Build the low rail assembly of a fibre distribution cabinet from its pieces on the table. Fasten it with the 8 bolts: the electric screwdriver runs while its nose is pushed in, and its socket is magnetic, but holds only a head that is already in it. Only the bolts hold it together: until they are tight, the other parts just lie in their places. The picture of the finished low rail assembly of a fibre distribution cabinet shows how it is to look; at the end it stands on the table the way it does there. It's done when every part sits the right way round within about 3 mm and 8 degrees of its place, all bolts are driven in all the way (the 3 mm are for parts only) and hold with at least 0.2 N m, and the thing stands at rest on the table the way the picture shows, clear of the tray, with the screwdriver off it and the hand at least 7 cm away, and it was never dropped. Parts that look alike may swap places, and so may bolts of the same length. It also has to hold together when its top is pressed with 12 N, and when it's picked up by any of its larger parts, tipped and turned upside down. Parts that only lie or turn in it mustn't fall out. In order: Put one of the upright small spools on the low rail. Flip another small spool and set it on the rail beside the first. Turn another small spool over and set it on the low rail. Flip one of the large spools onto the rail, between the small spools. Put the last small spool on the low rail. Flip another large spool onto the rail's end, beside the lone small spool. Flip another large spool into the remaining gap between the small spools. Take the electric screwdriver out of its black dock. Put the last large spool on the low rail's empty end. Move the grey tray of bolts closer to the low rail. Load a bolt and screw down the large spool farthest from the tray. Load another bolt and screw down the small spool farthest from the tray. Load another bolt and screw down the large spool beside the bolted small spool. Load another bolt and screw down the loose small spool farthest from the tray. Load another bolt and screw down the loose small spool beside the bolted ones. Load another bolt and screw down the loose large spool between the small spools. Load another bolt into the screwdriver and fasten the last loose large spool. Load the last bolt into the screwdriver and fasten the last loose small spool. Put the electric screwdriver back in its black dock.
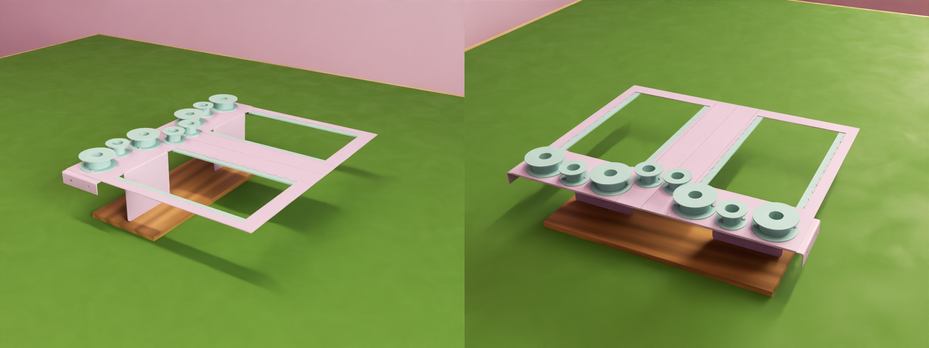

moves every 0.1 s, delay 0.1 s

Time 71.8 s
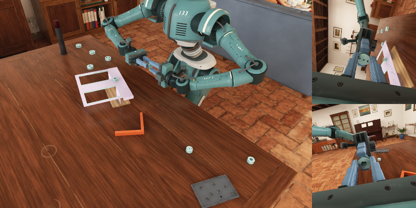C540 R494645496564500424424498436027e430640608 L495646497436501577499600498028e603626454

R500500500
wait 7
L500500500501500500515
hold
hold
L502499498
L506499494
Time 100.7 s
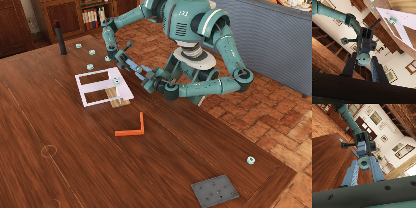C540 R482645485565500424459416465027e431639601 L481645485435500576436554445037e591636453

L507500492
R497500503 L513500485
R493500507501500501500 L519500479498500500500
R490503510505500502500 L524503479489500500500
R489507510511500504500 L528506482480501501500
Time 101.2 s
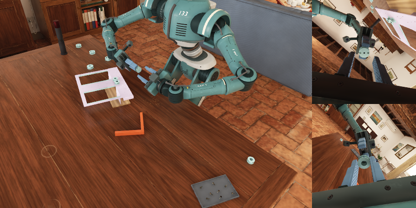C540 R480645487565500424459416465027e430639602 L486645479435501576436553444042e595634454

R491512508519501507500 L531509485472503502500
R492517505525502510500 L532511486468506502500
R492519504528503512500 L532511486466508501500
R492520504529503513500 L532511486466509500500
R491519504528504513500 L532510486467511500500
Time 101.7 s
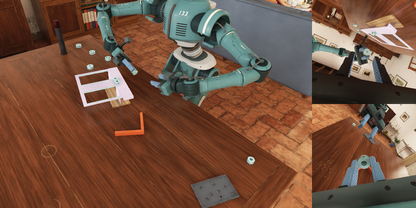C540 R476652490561535429468429438027e425613600 L502650470439536571430519431042e607623455

R490518504528506513500 L532510485469513499500
R489518504528507514500e534433460 L533510484469515498500
R489517505527508515500 L535510484470517497500
R489516506526508515500 L536509483471519496500
R488516506526509516500e542470462 L536509482472520494500
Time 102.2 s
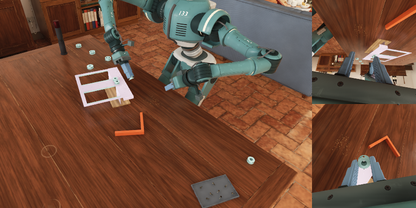C540 R471662493541578453473461412027e438578581 L520655462455573551415483450042e616615458

R488516506525509516500e537485464 L535508482473520493500
R489515507524510517500e531496467 L534508482474521491500
R490515507522509517500e526504470 L534508482476523490500
R491515506519508515500e521510473 L534507482478523489500
R495515503511505509500e509514483 L533506483480522488500
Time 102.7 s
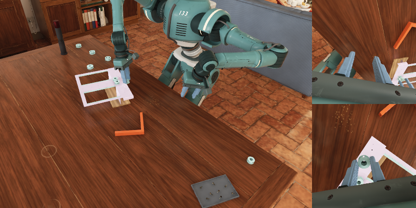C540 R464670496509599490464494407027e456571563 L538659452481596521402481497042e621611462

R498514501504502504500e498514492 L529504486483519488500
R499509500501501501500 L517501492490512492500
R500503500
L501501500
hold
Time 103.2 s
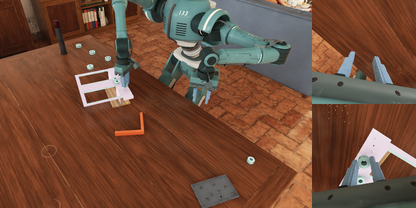C540 R463676497500600500460500408027e458576558 L550661446499600500404499526042e624609464

hold
hold
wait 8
R500502500
R500506500e496506500
R501509500
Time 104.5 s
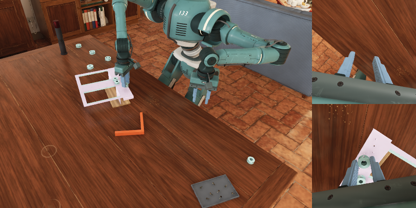C540 R463676497501600500460500408027e458576558 L550661447499600500403498526042e624609464

R500510500e494510499
R500508500
R500506500e494508501
R500503500
R499502500e494506502
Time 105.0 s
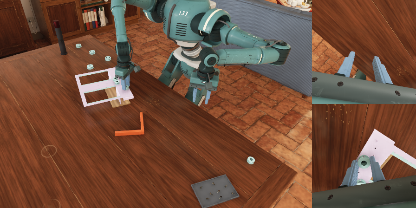C540 R463680497501600500460500408027e455581558 L550661447499600500403499526042e624609464

hold
R500501500
hold
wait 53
R500501500500500500514
R500501500500500500508
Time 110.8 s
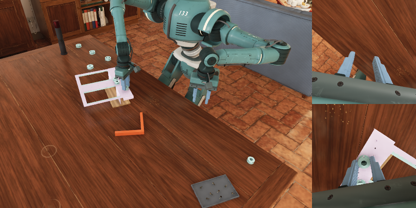C540 R463680497501600500460500408027e454582558 L550661447499600500403498526042e624609464

hold
hold
R500497500e497501502
R500491500e493501506
R498486505500502500500e489498512
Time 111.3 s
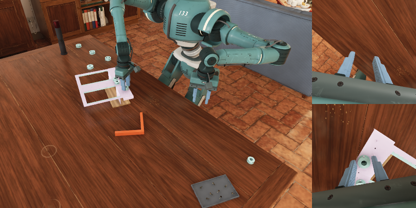C540 R463680497501600500460500408035e453582558 L550661447499600500403498526042e624609464

R494485517499507500500e483493522
R490487531498514501520e476491533
R486493543498519501500e470493542
R485498550497522501500e468499548
R485500552497523501500e471501552
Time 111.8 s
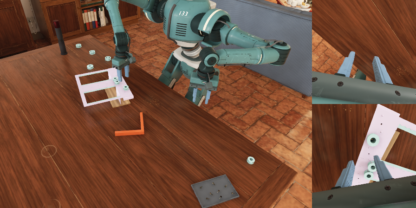C540 R458674512499600497441497419050e443579572 L550661447498600500403498526042e624609464

R485500551497523501500e474505554
R484498551497523501500e476511558
R485498551497523500500e480515561
R486499550497523500500e485521564
R485501550496523500500e490526567
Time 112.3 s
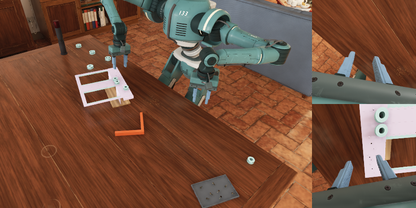C540 R451673539495600491413492451055e430583603 L549661447498600500403498526042e624609464

R484505550496523500500e496531569
R483508550496523499500
R484511549496522499500e513533568
R486513548496522499500
R486516549496522499500e529533564
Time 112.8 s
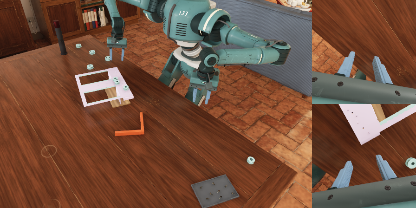C540 R442677565492599486401490491055e430599640 L550661447498600500403498526042e624609464

R485517549496522499500
R485516550496522498500
R486515550495521498500
R486517550495521498500
R486517547495521498500
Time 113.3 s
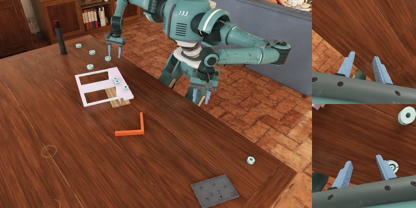C540 R435685591488597481405495531055e452613671 L550661447498600500403498526042e624609464

R487515542496518498500
R490512534497515498500
R493508523498510499500
R495505514499506500500e514504505
hold
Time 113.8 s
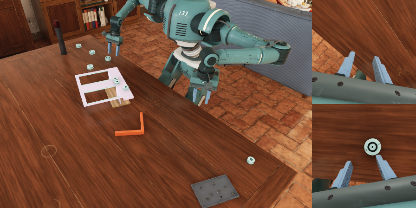C540 R430692609486597478417500556055e473617684 L550661447498600500403498526042e624609464

hold
hold
hold
hold
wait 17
R498500498501498499500
